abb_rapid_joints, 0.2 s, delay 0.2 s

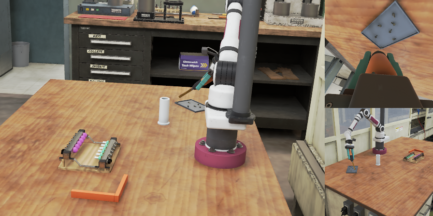R joints 98 45 92 46 45 36, 60 -527 106, 49 -36 -80, 25 93 -26, 32. Camera 150 1472 652, 3 -95 -31, -100 -5 5
MoveAbsJ [97.7,44.6,92.2,46.1,45.2,35.7], vmax, fine, tool0;
g_MoveTo 32.4;

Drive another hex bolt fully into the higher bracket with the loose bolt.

MoveAbsJ [99.6,44.7,96.5,56.1,45.3,29.9], vmax, fine, tool0;
g_MoveTo 0.0;
